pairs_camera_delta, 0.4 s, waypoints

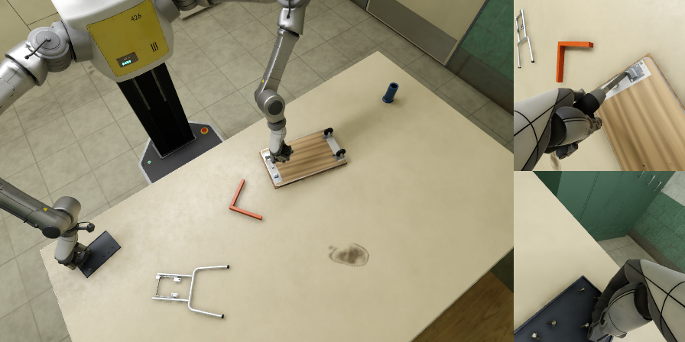R -620 318 1145, 14 48 87, -47 80 -36, 0, tips 19 44 122, 20 56 123, 7 47 75, -11 44 66. L 136 -72 1194, 74 32 59, 51 -84 -20, 0, tips 25 -82 121, 25 -83 100, 6 -53 87, -12 -40 78. Base. Camera 1894, -5 -47 -88

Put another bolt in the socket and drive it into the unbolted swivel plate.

R: position x=+0 y=-6 z=-8 rotation rx=+0.1 ry=+0.0 rz=+0.0 thumb thumb_x=+0 thumb_y=+3 thumb_z=-1 index index_x=+0 index_y=-2 index_z=+0 middle middle_x=+0 middle_y=+0 middle_z=-1 ring ring_x=+0 ring_y=+0 ring_z=+0 | L: position x=+2 y=-3 z=-13 rotation rx=+0.0 ry=-0.2 rz=+0.1 thumb thumb_x=+4 thumb_y=-15 thumb_z=-11 index index_x=+0 index_y=+6 index_z=-1 middle middle_x=+0 middle_y=+0 middle_z=-4 ring ring_x=-1 ring_y=-2 ring_z=-5 | base forward=+0 left=-1 turn_left=+0.0
